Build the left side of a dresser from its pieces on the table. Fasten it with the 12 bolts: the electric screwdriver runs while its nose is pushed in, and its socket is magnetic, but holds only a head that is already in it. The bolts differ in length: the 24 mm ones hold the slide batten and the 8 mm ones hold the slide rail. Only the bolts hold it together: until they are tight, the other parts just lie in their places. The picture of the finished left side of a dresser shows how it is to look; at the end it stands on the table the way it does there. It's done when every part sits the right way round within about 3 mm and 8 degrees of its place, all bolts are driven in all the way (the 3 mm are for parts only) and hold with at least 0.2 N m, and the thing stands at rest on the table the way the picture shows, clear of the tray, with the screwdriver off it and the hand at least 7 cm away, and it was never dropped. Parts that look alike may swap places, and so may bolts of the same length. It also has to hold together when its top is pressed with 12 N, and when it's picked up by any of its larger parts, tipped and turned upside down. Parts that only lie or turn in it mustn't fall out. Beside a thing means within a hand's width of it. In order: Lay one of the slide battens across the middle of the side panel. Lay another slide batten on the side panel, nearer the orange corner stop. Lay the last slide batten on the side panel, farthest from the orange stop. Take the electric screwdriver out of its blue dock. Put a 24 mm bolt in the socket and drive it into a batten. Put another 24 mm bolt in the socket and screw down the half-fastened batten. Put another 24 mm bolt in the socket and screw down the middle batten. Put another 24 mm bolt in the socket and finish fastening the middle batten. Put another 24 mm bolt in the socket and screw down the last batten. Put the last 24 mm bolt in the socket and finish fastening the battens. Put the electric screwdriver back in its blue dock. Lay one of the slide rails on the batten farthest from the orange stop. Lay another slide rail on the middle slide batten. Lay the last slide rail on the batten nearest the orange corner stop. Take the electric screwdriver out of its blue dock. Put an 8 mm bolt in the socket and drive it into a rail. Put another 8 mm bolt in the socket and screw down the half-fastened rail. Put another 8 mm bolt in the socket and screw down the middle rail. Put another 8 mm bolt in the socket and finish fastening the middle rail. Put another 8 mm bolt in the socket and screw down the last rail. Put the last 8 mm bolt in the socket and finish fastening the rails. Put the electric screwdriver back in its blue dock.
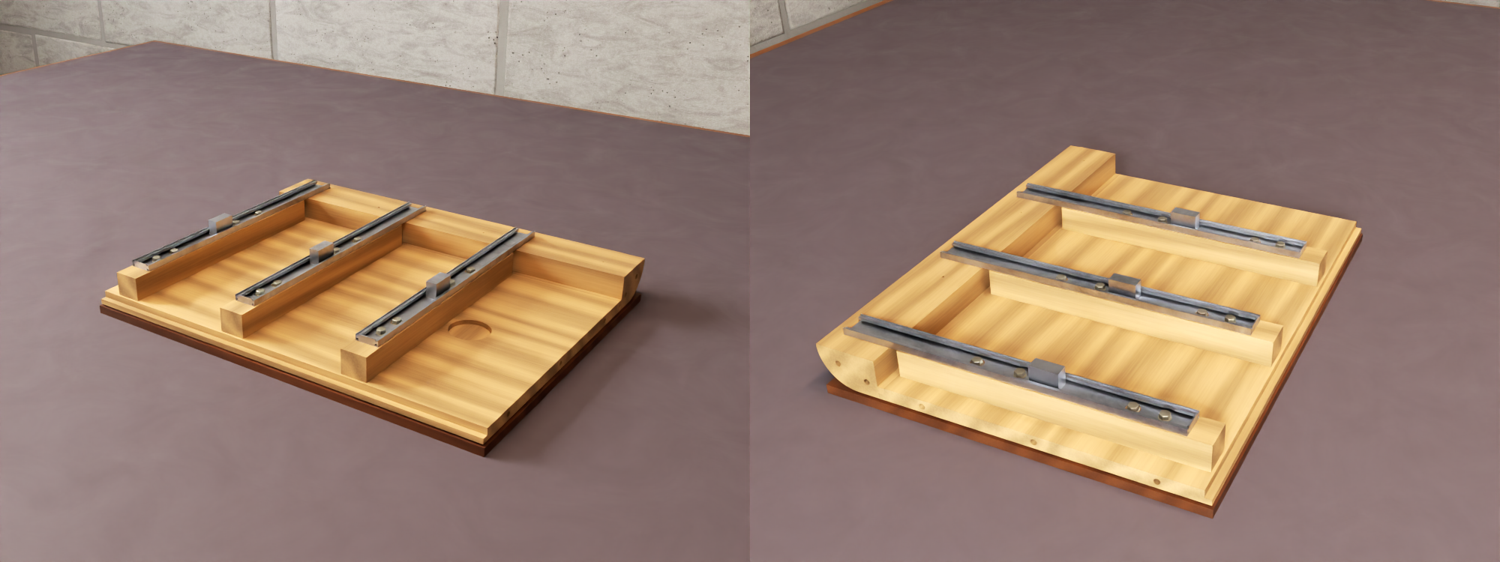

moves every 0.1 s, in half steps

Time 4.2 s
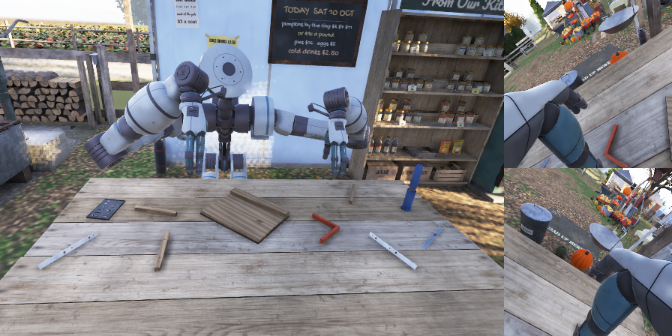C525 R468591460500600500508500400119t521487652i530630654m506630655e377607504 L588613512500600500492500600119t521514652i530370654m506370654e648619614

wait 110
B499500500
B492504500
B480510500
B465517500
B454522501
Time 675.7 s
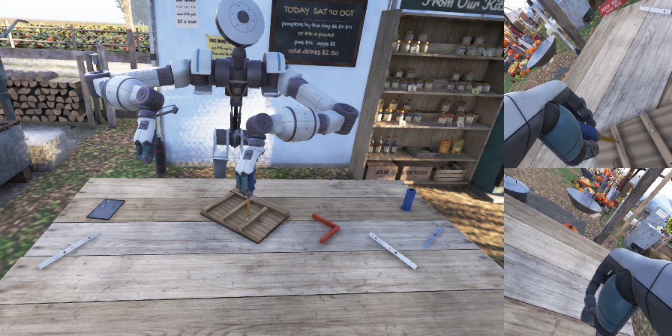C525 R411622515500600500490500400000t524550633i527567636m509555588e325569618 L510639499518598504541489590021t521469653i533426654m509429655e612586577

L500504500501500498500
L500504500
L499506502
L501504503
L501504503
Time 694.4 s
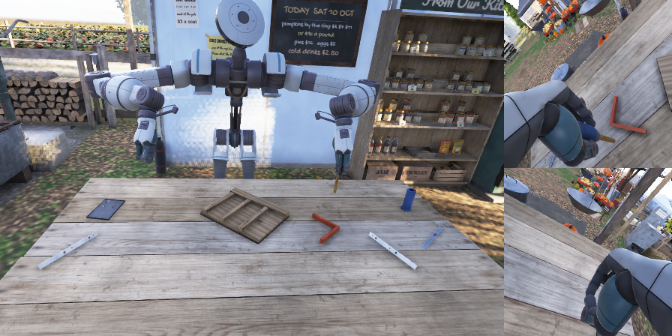C525 R411622515500600500490500400000t524550633i527567636m509555588e325569618 L602622524516598511504488599021t520469653i533426654m509428655e659565643

L601482527500490500500
L603480528500490500500
L603482528500492500500
L603482528500490500500
L602482525500490500500
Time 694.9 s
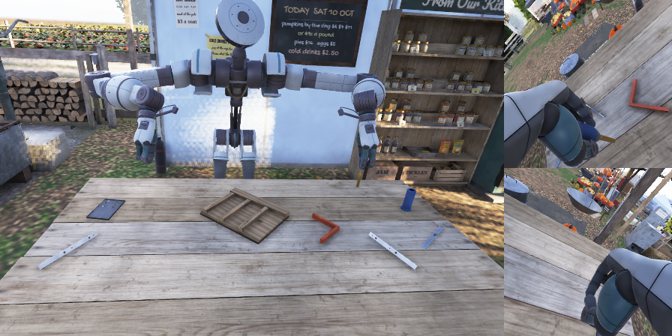C525 R411622515500600500490500400000t524550633i527567636m509555588e325569618 L629618532514598512496488599021t520469653i533426654m509428655e662559660

L600482525500490500500
L600484525501490498500
L601486523501490498500
L603488522500492500500
L607488523500492500500
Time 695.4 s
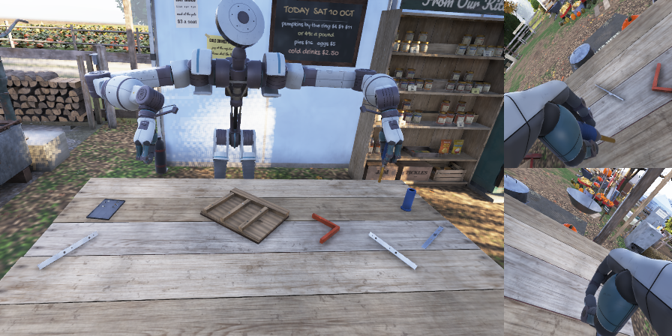C525 R411622515500600500490500400000t524550633i527567636m509555588e325569618 L657615539513598513487488598021t520469653i533426654m509428655e662555671

L608486526500490500500
L606486527501490498500
L603486524501490498500
L600488525500490500500
L599490527500490500500
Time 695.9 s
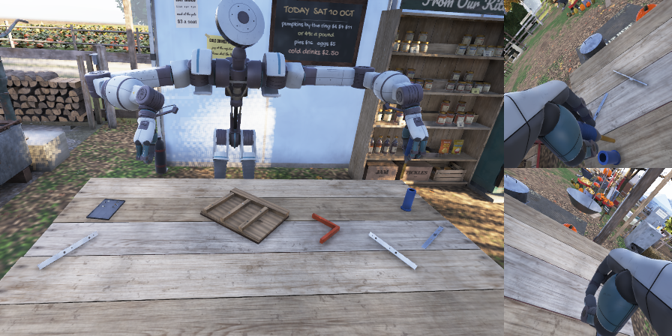C525 R411622515500600500490500400000t524550633i527567636m509555588e325569618 L682612545512598515480488597021t520469653i533426654m509428655e662552676

L591494525499492497500
L578502520499494497500
L551518512501496498500
L526532504
L509536499
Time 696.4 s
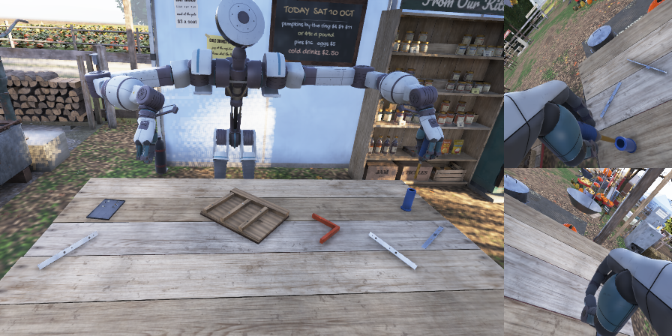C525 R411622515500600500490500400000t524550633i527567636m509555588e325569618 L701614550511598515474488596021t520469653i533426654m509428655e662552677

L502528501
L499514502i498515494
hold
hold
L498498499t502472492
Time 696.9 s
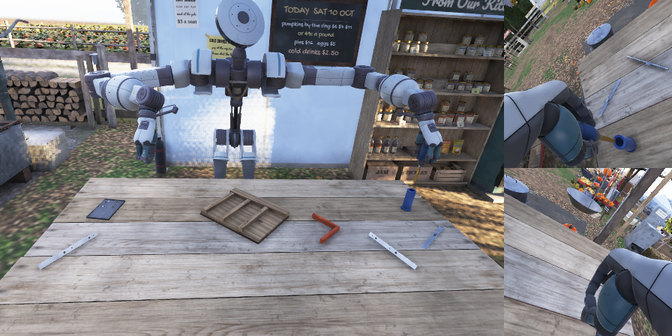C525 R411622515500600500490500400000t524550633i527567636m509555588e325569618 L702619551511598516474488596021t520469653i533426654m509428655e662552677

hold
hold
hold
L500496500499500502500
hold
hold
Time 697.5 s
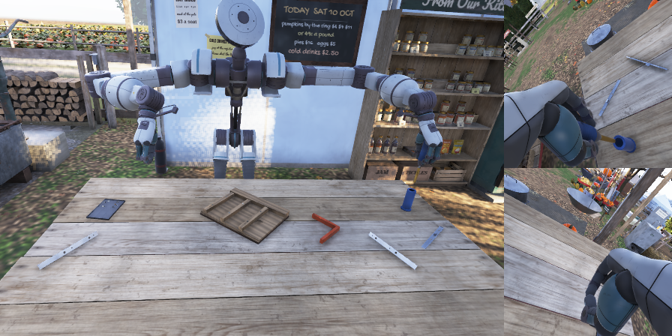C525 R411622515500600500490500400000t524550633i527567636m509555588e325569618 L702619550511598515474488596021t520469653i533426654m509429655e662552677

hold
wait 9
L497504501
L499520504
L499536504499498497500
L499550502
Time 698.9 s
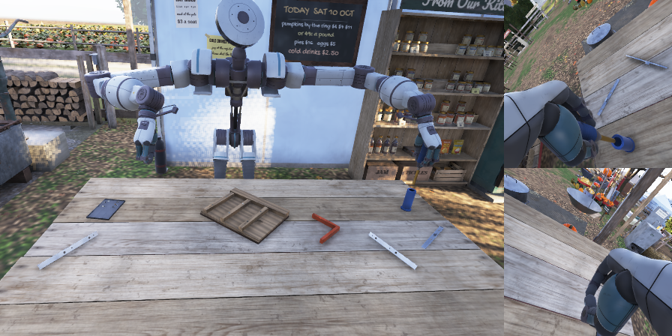C525 R411622515500600500490500400000t524550633i527567636m509555588e325569618 L702623551511598515473488596021t520469653i533426654m509429655e662552677

L499558502
L499560502
L499558502
L499558502
L500556500
